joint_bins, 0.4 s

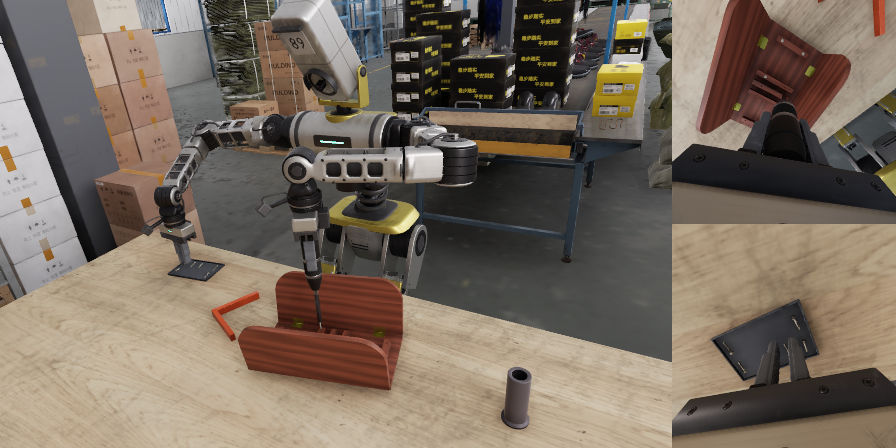R joints 25 86 -47 106 -100 69 -159, 337 -443 801, 0 1 -100, -2 -100 -1, 13. L joints 99 39 -91 103 -82 92 6, 435 140 986, 0 0 -100, -85 -52 0, 38. Torso joints 385. Base. Camera 1087 664 1462, -74 -52 -43, -53 84 -10

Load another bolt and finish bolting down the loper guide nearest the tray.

128 128 128 128 128 128 128 31 123 125 126 126 123 123 129 0 128 128 128 128
